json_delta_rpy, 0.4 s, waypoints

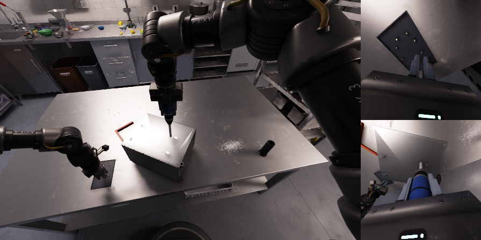R 528 45 1115, 0 0 -100, 0 -100 0, 37. L 401 384 800, 0 0 -100, -61 -79 0, 9. Base. Camera 131 0 1493, 68 0 -73, -1 -100 0

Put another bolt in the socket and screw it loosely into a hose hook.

{"right": {"position": {"x": -0.5, "y": 0.2, "z": -1.4}, "grip": 0.00}, "left": {"position": {"x": -0.2, "y": 0.0, "z": 0.2}, "grip": 0.09}}
